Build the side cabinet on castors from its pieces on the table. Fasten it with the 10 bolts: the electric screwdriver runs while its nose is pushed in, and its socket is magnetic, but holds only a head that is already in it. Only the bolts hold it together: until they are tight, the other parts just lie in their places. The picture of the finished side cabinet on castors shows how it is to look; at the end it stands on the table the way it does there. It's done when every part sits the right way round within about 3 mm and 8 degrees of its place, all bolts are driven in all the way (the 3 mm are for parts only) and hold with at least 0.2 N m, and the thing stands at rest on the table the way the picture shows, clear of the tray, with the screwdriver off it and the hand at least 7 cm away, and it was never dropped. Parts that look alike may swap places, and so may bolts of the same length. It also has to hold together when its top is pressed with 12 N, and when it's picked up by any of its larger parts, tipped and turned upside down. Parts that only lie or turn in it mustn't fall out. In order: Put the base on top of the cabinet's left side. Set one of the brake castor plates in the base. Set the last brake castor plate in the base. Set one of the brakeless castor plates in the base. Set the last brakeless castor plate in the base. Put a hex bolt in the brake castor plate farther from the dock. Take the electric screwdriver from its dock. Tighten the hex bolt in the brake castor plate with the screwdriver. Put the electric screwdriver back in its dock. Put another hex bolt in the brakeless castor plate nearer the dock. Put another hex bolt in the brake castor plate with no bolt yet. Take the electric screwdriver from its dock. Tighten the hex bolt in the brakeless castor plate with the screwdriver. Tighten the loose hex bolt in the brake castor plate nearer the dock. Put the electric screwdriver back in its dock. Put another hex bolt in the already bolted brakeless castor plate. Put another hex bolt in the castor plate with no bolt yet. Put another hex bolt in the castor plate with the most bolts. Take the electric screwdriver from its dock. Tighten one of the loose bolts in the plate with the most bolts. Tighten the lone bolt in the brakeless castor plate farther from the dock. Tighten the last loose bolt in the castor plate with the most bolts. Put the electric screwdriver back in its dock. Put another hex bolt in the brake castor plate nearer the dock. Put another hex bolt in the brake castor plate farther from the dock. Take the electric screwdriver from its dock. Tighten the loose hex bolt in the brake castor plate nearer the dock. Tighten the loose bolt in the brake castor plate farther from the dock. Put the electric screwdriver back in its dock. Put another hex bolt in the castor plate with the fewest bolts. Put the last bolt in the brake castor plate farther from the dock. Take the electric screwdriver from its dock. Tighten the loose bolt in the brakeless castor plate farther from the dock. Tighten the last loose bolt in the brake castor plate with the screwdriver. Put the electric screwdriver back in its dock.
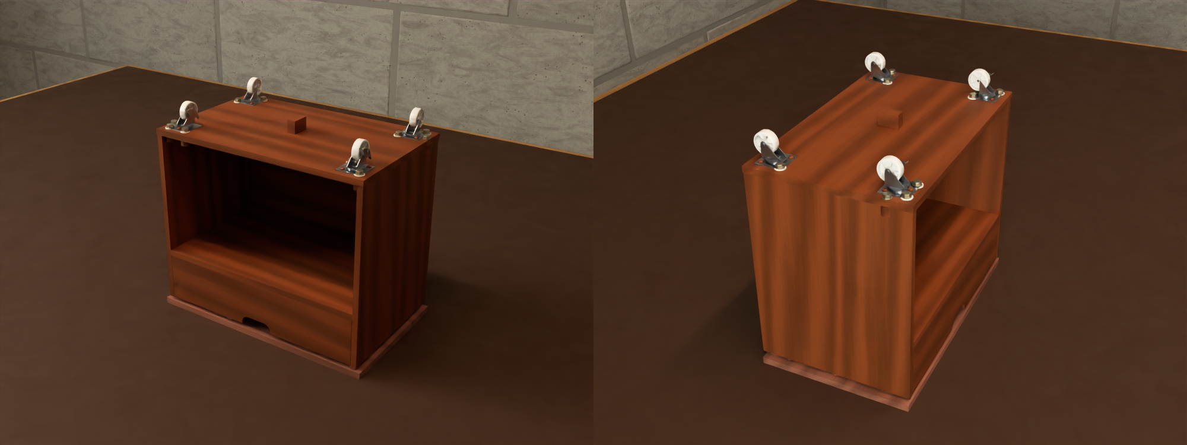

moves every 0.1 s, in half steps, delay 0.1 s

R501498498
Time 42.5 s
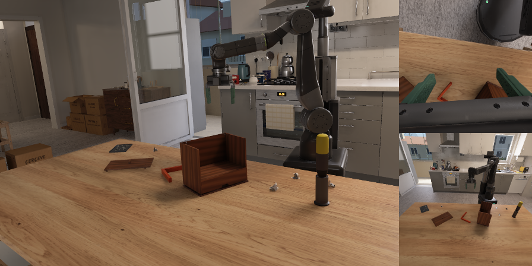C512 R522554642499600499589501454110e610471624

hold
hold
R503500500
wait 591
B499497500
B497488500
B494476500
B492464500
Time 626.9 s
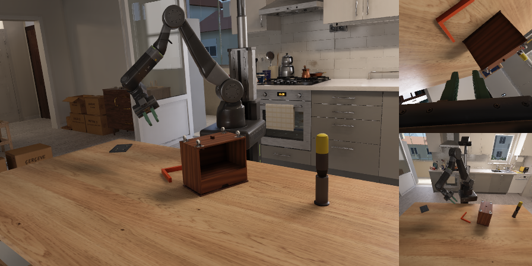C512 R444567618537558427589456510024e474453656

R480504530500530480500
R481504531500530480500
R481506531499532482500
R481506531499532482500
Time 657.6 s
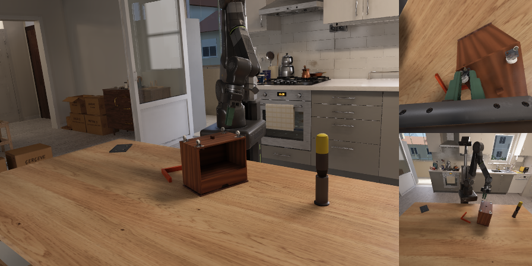C512 R524568585477597493515497401014e540437642

hold
hold
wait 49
R501492498500500500540
R506476495500498500540
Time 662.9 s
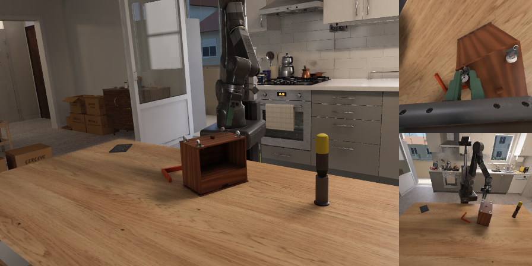C512 R524568585477597493515497401014e540437642

R518462481500494500540
R533456460503488500534
R548458441506482499500
R556466427506480499500
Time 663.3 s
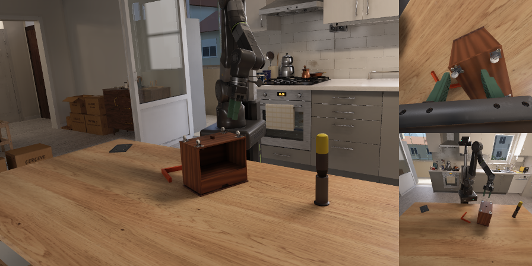C512 R530560578478597493522498402054e540436645

R560474423507478498500
R561478421507478498500
R563482422505478496500
R563486422505476494500
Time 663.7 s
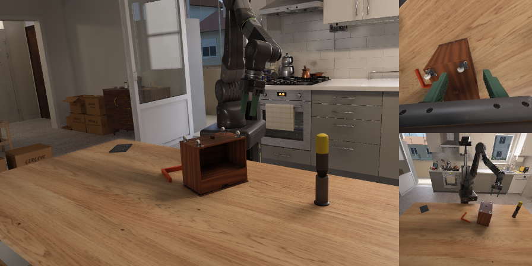C512 R543554561480598494538502407062e545439637

R563490422505476494500
R564492423505476494500
R564492423505474494500
R564494421505472494500
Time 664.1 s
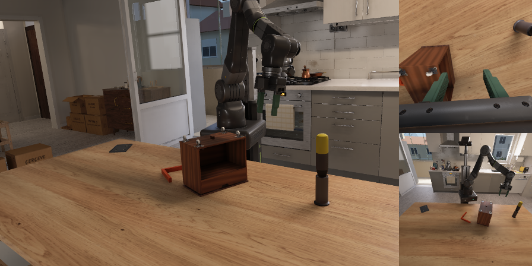C512 R558552544485599495555504416062e551444624

R563496419506472492500
R564498421506472492500
R563500422505472491500
R564504423505472491500
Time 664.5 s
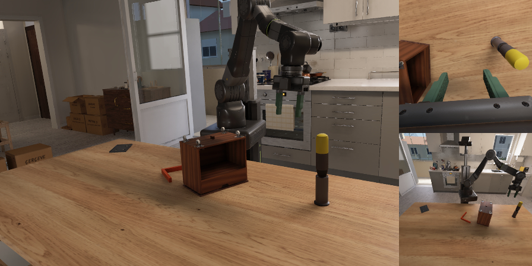C512 R572552526490600497572505430062e558453610

R562508427505472491500
R557512433502474491500
R546516444502476491500
R535522459501480493500
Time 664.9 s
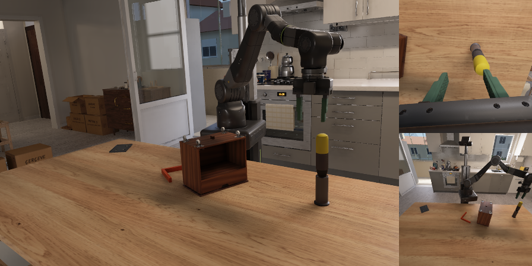C512 R585554509497600499585502447062e565466596

R522524472501486496500
R513520487
R504514498
hold
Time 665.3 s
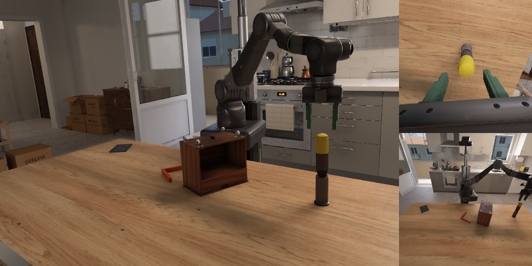C512 R590559504499600500589501454062e568474589

hold
hold
R499498502
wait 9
R500512503
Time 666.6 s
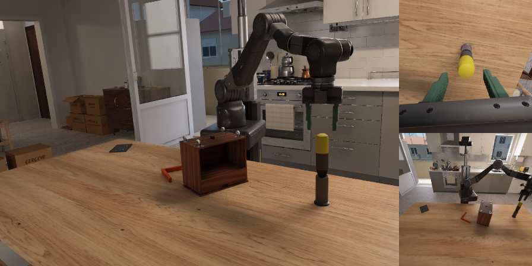C512 R590560504500600500589500454062e569474589

R500532503
R500550500
R499560502
R499560502
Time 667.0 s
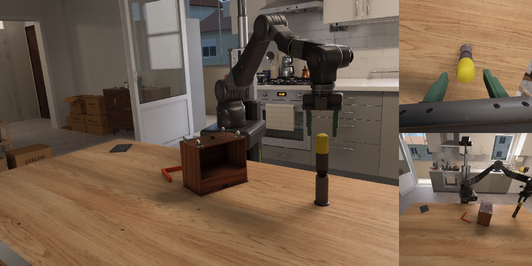C512 R590566504500600500589500454062e569477588

R500554503
R500542503
R500528503
R499516504
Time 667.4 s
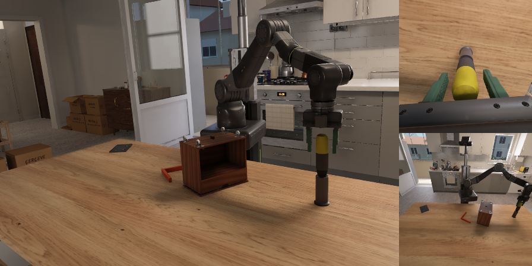C512 R590578503499600500589501454062e571481585

R499506504
R499500502
R499500502498500499460
R499500502498500499460
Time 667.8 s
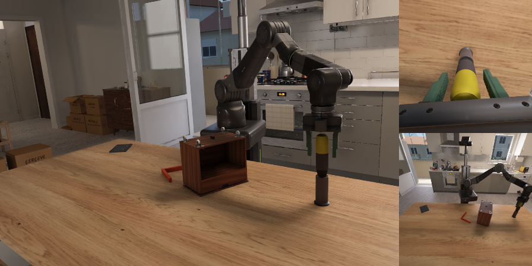C512 R590581504500600500589500454062e571482584

R500498503500500500460
hold
R499498502500500500460
R498498503500500500490
